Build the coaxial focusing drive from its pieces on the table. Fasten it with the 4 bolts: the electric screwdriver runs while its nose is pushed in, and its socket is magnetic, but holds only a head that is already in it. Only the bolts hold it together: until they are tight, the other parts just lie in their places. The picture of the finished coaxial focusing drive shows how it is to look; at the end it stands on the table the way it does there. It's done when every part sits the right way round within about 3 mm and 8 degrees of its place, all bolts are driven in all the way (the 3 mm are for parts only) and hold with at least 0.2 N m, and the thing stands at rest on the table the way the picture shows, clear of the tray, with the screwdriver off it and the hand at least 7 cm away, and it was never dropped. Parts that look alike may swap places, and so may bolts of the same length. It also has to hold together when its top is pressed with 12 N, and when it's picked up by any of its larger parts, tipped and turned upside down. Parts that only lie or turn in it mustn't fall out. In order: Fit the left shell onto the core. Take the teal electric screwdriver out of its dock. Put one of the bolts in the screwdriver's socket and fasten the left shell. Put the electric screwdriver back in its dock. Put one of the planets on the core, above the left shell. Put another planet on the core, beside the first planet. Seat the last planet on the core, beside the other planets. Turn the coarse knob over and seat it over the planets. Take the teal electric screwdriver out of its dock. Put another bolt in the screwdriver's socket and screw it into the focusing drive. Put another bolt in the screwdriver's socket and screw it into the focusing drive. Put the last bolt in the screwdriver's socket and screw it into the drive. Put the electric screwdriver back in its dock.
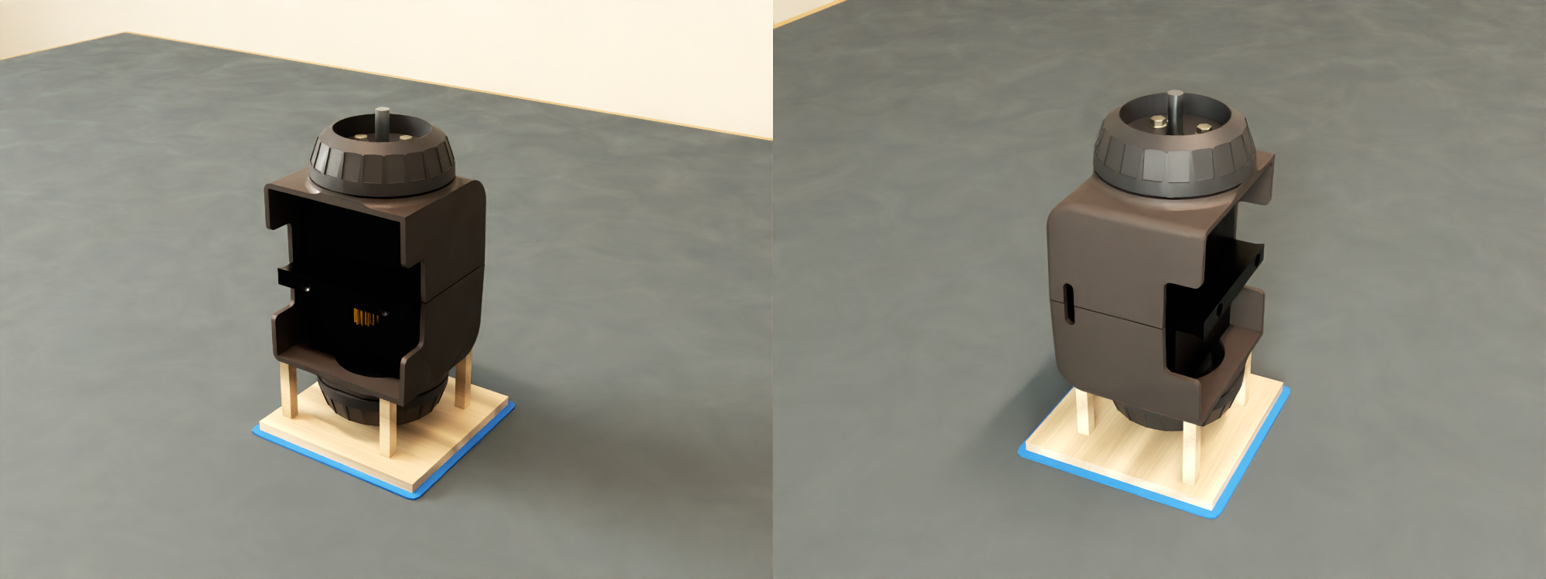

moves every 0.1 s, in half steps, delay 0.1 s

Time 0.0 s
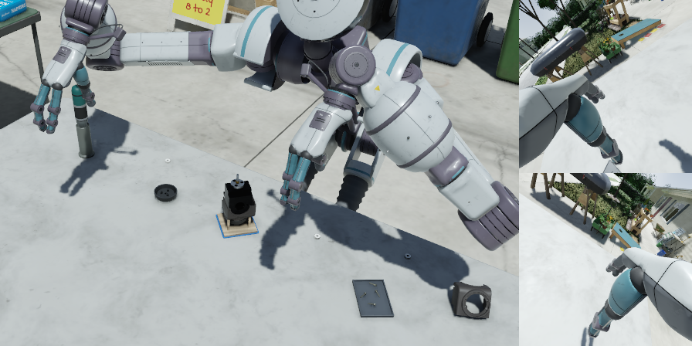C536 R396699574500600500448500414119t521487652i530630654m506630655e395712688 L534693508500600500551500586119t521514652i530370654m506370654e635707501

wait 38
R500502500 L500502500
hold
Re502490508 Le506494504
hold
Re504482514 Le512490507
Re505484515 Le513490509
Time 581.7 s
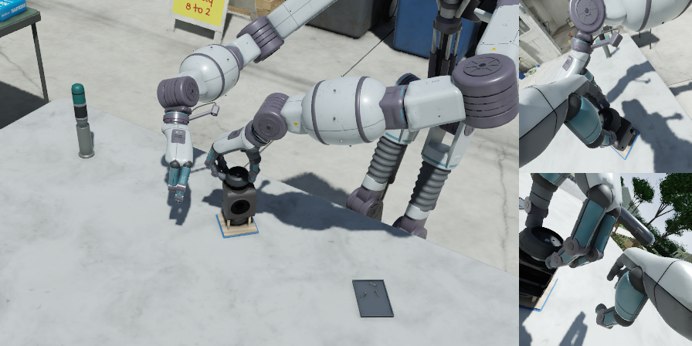C536 R462747563494598481505481402039t522517645i522599647m508555593e512702698 L498735569510599512595494469054t521481653i534407655m509407654e617640516

L501500502498500501500
L502500504493500503500
L502500504486500504500
L501498502484500503500
L501498502486500504500e490476502
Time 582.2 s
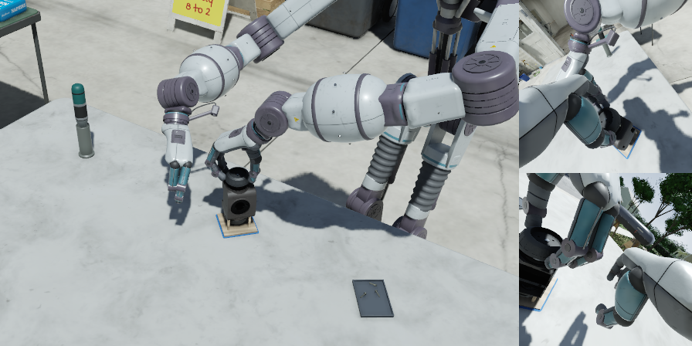C536 R462747562494598481505481402039t522517645i522599647m508555593e512702698 L498735569508600506595494470054t520481653i534407655m509407654e616639516

L500498500490500502500
hold
L500500500
hold
hold
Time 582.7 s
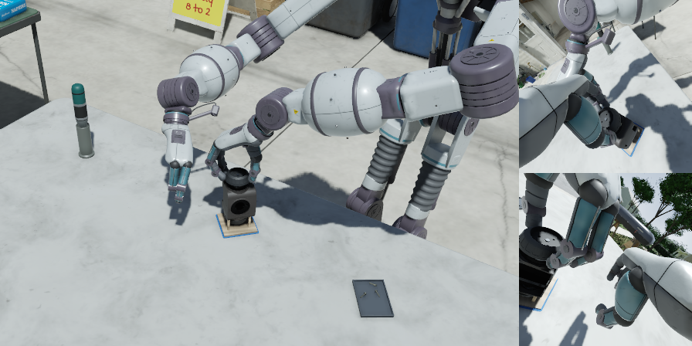C536 R462747563494598481505481402039t522517645i522599647m508555593e512702698 L498735569507600500595493470054t521481653i534406655m509407654e615635516

hold
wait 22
Li500504499
hold
hold
hold
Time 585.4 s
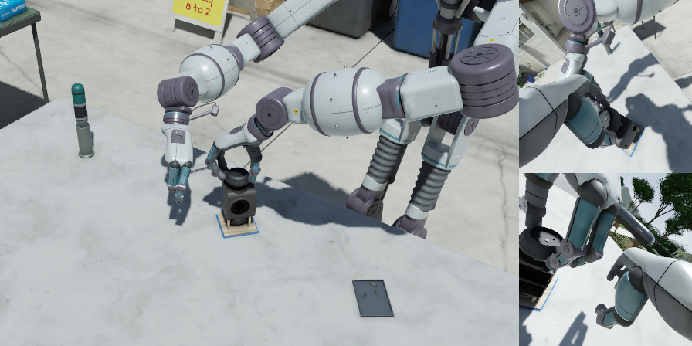C536 R462747563494598481505481402039t522517645i522599647m508555593e512702698 L498735569507600500595493470054t521481653i534406655m509407654e615635516

hold
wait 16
L500502500503500501500
L502504499505496502500
L503508496507492501500
L502508499
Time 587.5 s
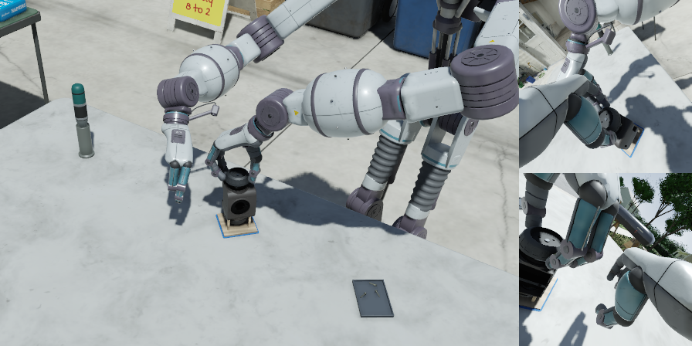C536 R462747563494598481505481402039t522517645i522599647m508555593e512702698 L498736569506600502595494471054t521481653i534407655m509407654e616636516

L502510499
L500508500
hold
L501502502
hold
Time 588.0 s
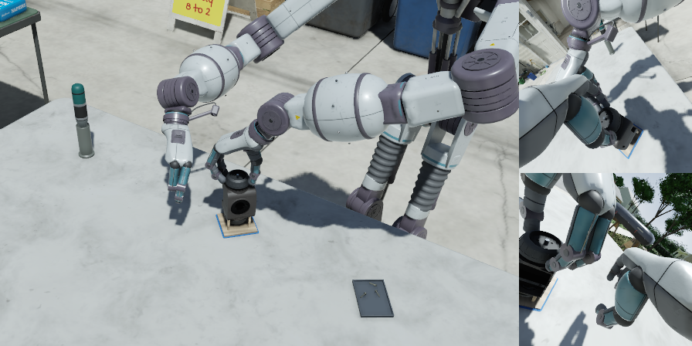C536 R462747563494598481505481402039t522517645i522599647m508555593e512702698 L498737568506600504596495473054t521481653i534406655m509407654e616638516

hold
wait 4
Lt501492500
hold
hold
hold
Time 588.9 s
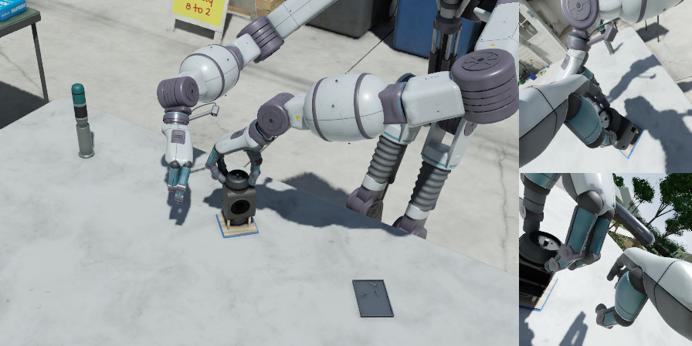C536 R462747563494598481505481402039t522517645i522599647m508555593e512702698 L498737569506600504596495473054t521481653i534406655m509407654e616638516

hold
Lt502492499
hold
hold
hold
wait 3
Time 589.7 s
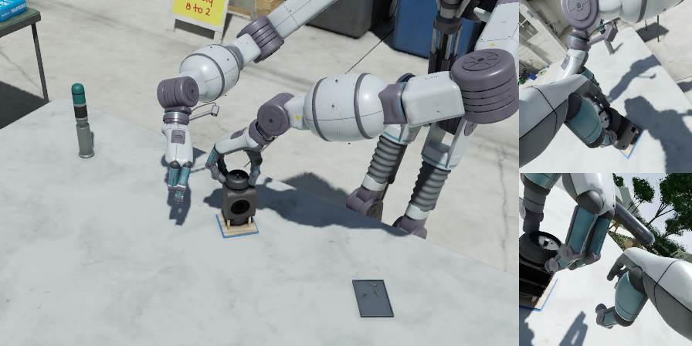C536 R462747563494598481505481402039t522517645i522599647m508555593e512702698 L498737569506600504596495473054t521481653i534406655m509407654e616638516

hold
hold
hold
Lt501492499
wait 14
Li499504499
hold
hold
hold
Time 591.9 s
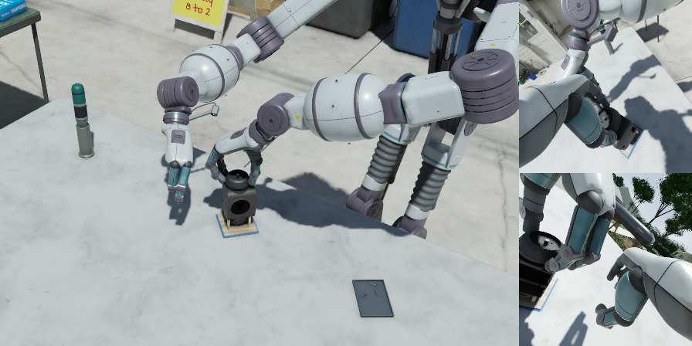C536 R462747563494598481505481402039t522517645i522599647m508555593e512702698 L498737569506600504596495473054t521481653i534406654m509407654e616638516

hold
hold
hold
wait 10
Lt501493500m500503499
L498502501498502501500t501494500
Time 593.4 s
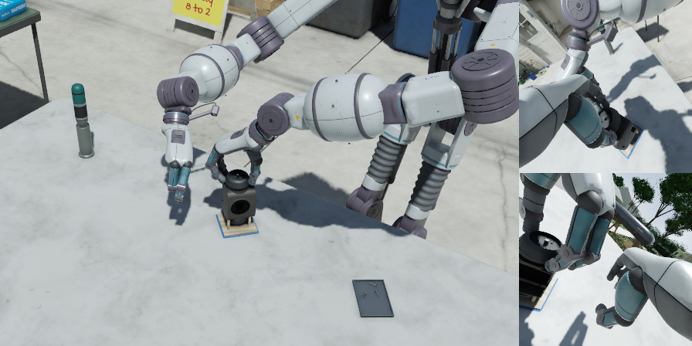C536 R462747563494598481505481402039t522517645i522599647m508555593e512702698 L498737569506600504596495473054t521481653i534406654m509407654e616638516

L498504501496504500500i500503500
L500504500t501494500m500502500
L503502496500504500500
L504502498500504500500t500494499
L503502501500504500500t500495500
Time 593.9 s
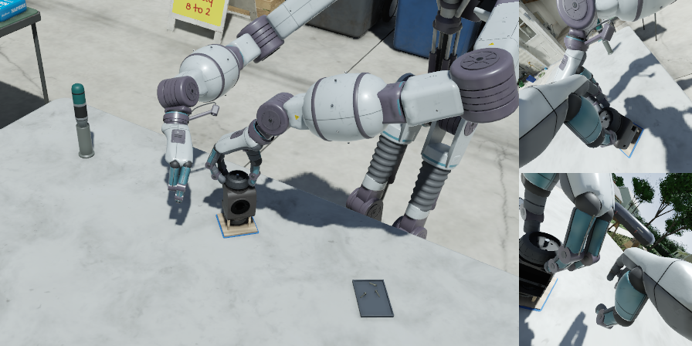C536 R462747563494598481505481402039t522517645i522599647m508555593e512702698 L498738568506600502595495470055t522481654i534406655m509406654e616638516

L499502503500504500500t500496499
L497502504t500498500
L496500502500500500500i500502500
L497500499500498500500t501498500i500501500m500501500
L499502498500496500500
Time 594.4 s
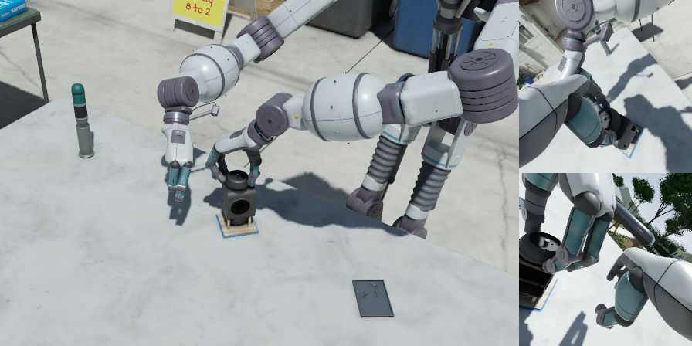C536 R462747563494598481505481402039t522517645i522599647m508555593e512702698 L498738569506600502595495469052t521480653i534408654m509408654e615638516

L501502497500496500500t500499500
L504502500500496500500
L503502501500496500500
L501500502500496500500
L500500500500496500500
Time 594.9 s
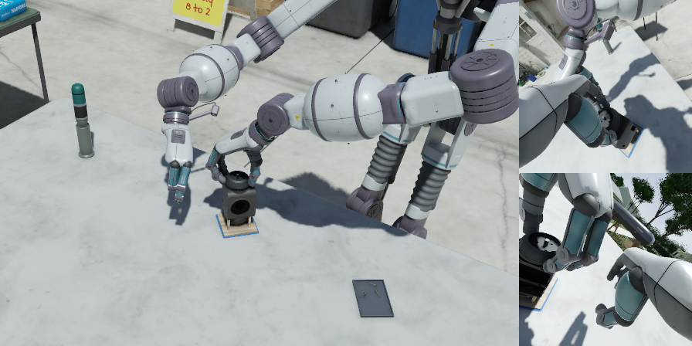C536 R462747563494598481505481402039t522517645i522599647m508555593e512702698 L498738569506600502596494472053t521480653i534407654m509407654e616638516

L500500500
hold
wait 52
L499500498502498499500
L498500496505498497500
L498502496506500495500
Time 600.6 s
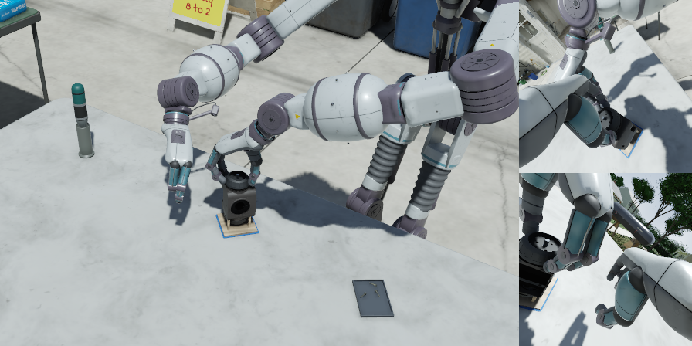C536 R462747563494598481505481402039t522517645i522599647m508555593e512702698 L498738569506600502596494474053t521480653i534407654m509407654e616638516

L499502498503502496500i500499500m500499500
Li499501500m500501500
L501500502500498500500
L501500502e497494499
L501502502500500500500i500501500
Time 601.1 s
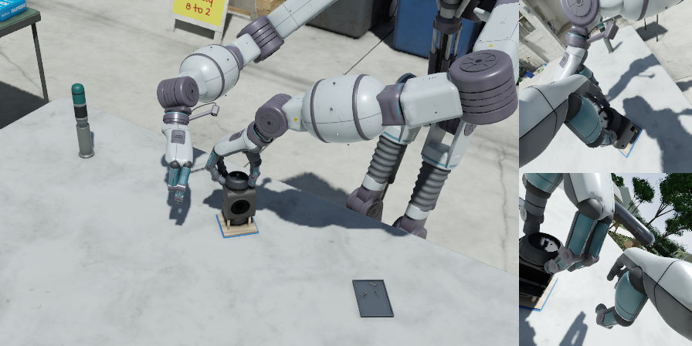C536 R462747563494598481505481402039t522517645i522599647m508555593e512702698 L498738568509600505596493474053t521480653i533407655m509407654e615639516

L501502502500502500500
L500502500
hold
hold
hold
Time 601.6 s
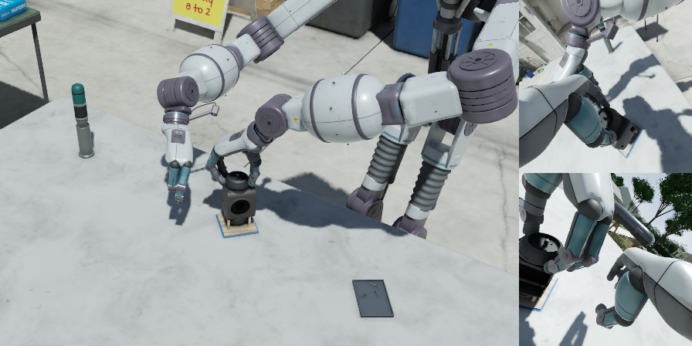C536 R462747563494598481505481402039t522517645i522599647m508555593e512702698 L498738569508600505596493473053t521480653i533408655m509407654e615638516

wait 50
L500502500502500499500t501496500i500502500m500502500
L498504496506496495500t501494499i500503500m500503500
L498506496507498492500t501494499
L498506496505504496500i500503500m500504500
L501508497501506497500t500496500m500503500
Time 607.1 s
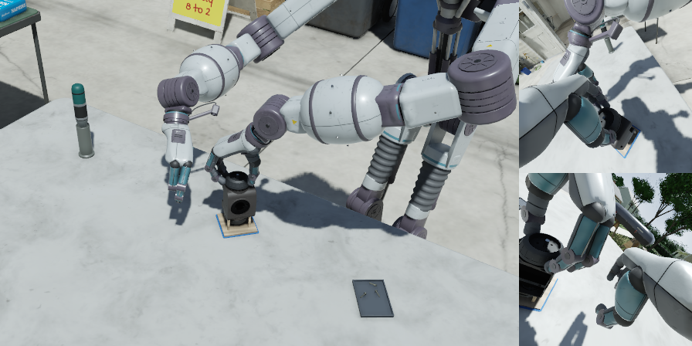C536 R462747563494598481505481402039t522517645i522599647m508555593e512702698 L498738568511599509596492474051t521479653i534409655m509408654e615639517

L502508499501498497500t500496500i500501500m500502500
L503510501t499497500
L503510501499504498500m500501501e495498503
L501510502t500497500
L500510500499498498500t500498500
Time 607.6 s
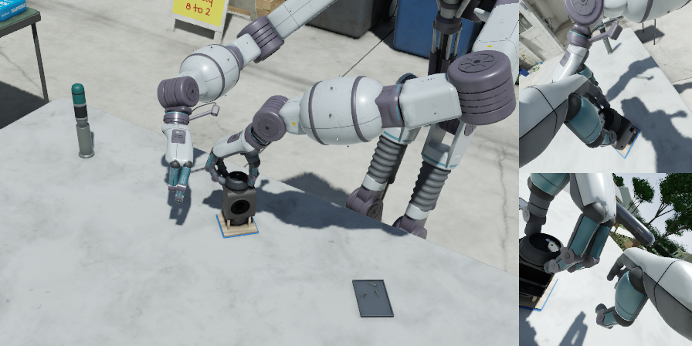C536 R462747563494598481505481402039t522517645i522599647m508555593e512702698 L498738568511599508596492471051t521480653i534409655m509408654e615639517

L502510499501494497500
L504510498501498497500
L504512498501504497500
hold
L503512501
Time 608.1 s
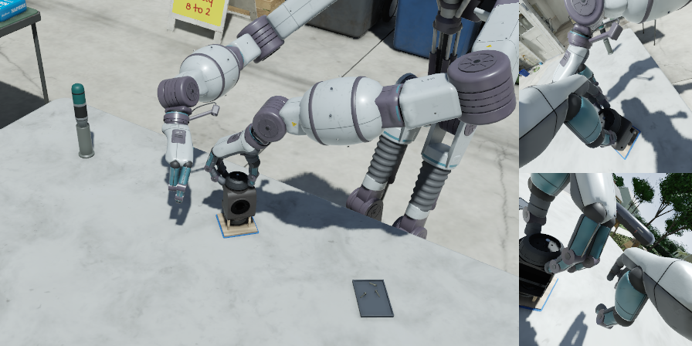C536 R462747563494598481505481402039t522517645i522599647m508555593e512702698 L498739569510599509596493472052t521481654i534409655m509408654e615639517

L503512501498500496500
hold
hold
hold
hold
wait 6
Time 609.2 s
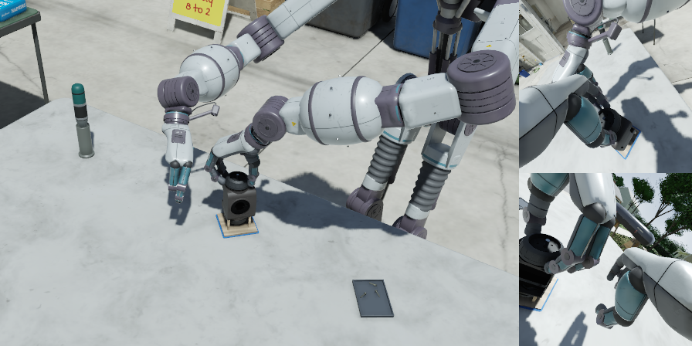C536 R462747563494598481505481402039t522517645i522599647m508555593e512702698 L498739569510599508596493472052t521482654i534409655m509408654e614639517

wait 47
Lt500498500
L504510500t500499500m500501500
L504508500t500501500i500499500m500499500
hold
Lt500502500i500498500m500499500
Lm500498501
Lt500504500i500496500m500496501
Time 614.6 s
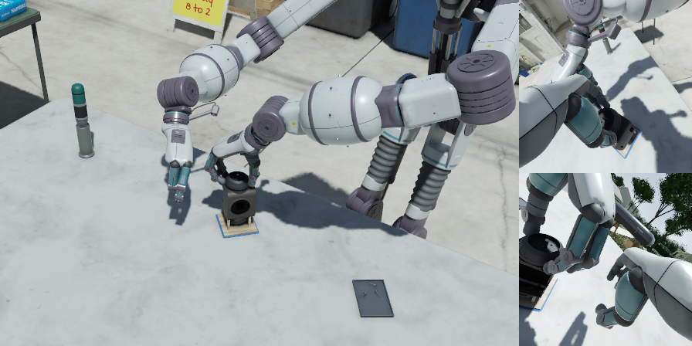C536 R462746563494598481505481402039t522517645i522599647m508555593e512702698 L498739569511599508596492472055t521483654i534407655m509407653e614639517

Lt500506500i500491500m500490502
L500506500t500507500i500489500m500486502
L502502499496500502500t501503499m500486501
L502496499493500508500t501500500i500493500m500497500
L504488500490500511500i500499500m500502500e510478493
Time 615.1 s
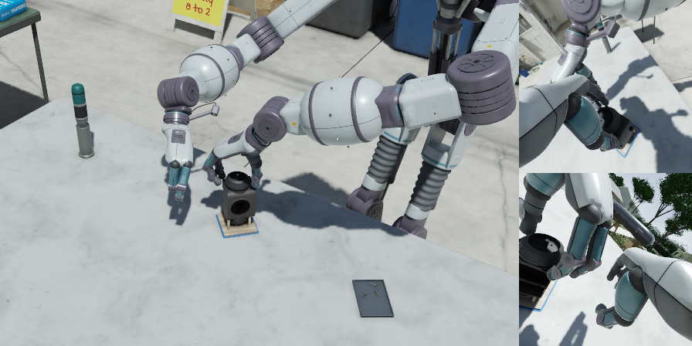C536 R462747563494598481505481402039t522517645i522599647m508555593e512703698 L498739568510599507596493472075t521489653i534396655m509392655e615639517

L505490502492500511500t500499500
L506494504493500510500
L504496503495500509500
L501498502495500504500
L500500500
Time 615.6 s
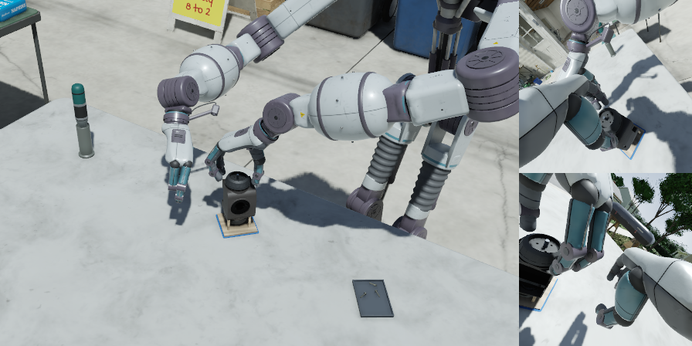C536 R462746563494598481505481402039t522517645i522599647m508555593e512702698 L499736568501600501596500472072t522488653i534395655m509395655e618636515

hold
hold
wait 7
Lt500499500m500502500
Lt500495500i500504500m500505500
Lt500492500i500508500m500508500
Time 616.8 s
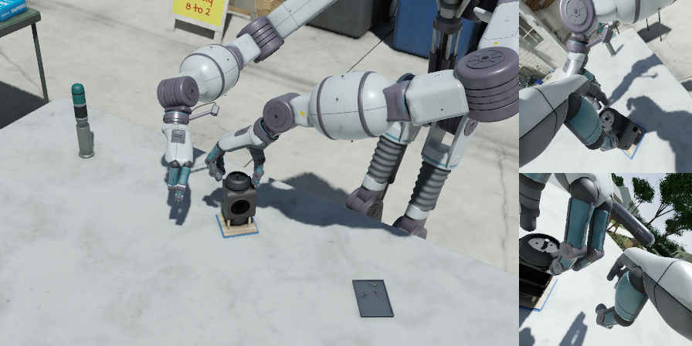C536 R462746563494598481505481402039t522517645i522599647m508555593e512702698 L499736568501600500596499472072t522488653i534395655m509396655e618636515

Lt500490500i500510500m500510500
Lt500489500i500511500m500511500
Li500506500m500506500
Lt500501499i500501499m500501499
Lt500498499i499502499m500502498
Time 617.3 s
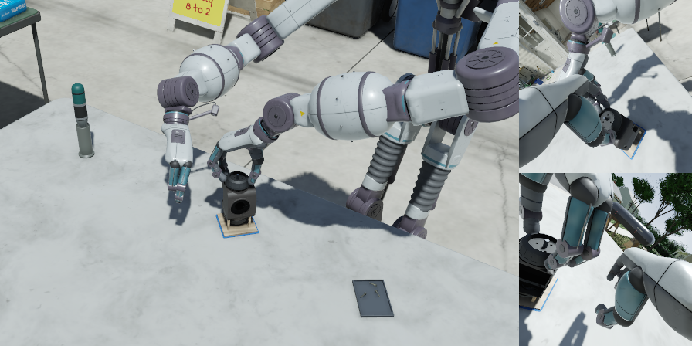C536 R462747563494598481505481402039t522517645i522599647m508555593e512702698 L499736568501600500596499472052t522479654i534406655m509407655e618636515

Lt500496499i499503499m500503498
Lt500494500
Lt500495500i500504500m500503500
hold
hold
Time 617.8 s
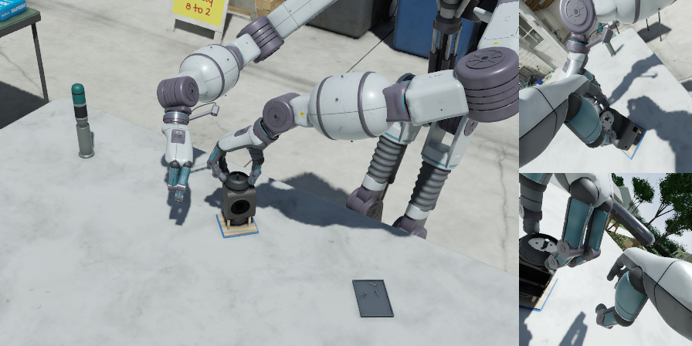C536 R462747563494598481505481402039t522517645i522599647m508555593e512702698 L499737569501600500596499472052t522479653i534406654m509407654e618636515

Lm500504499
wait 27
Lt501495499
hold
Lm500503500
hold
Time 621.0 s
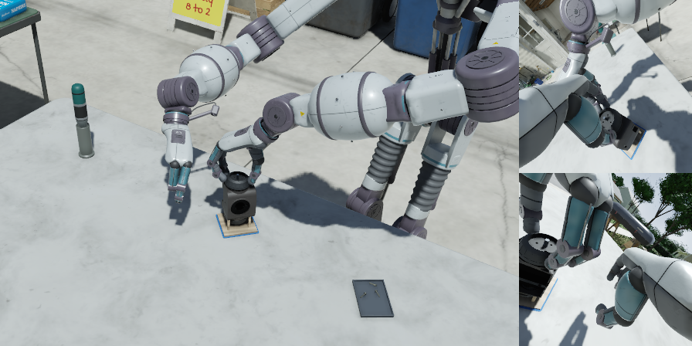C536 R462747563494598481505481402039t522517645i522599647m508555593e512702698 L499737568501600500596499472052t522479653i534407655m509407655e618636515

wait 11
Lt500495500
hold
hold
hold
hold
hold
Lt500497499i499502499m500503499
L497502499505496496500t500499500i500501500m500501500
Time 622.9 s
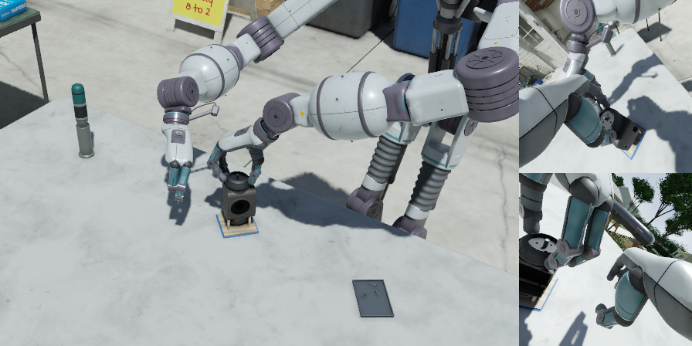C536 R462747563494598481505481402039t522517645i522599647m508555593e512702698 L499737568501600500596499472052t522479653i534407655m509407655e618636515

L496502495507496490500t500501500i500499500m500499500e486490507
L496502497507502492500
L499500498503508496500
L501502502502502499500t500499500
L500500500500494500500e496494500
